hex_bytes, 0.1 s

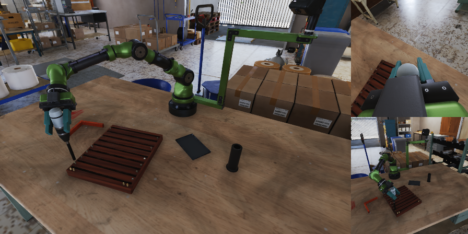R -379 369 492, 20 58 -79, -97 0 -24, 41. Camera 586, 0 54 84, 100 -1 0

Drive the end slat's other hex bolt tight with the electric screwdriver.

800800800800800800A9F
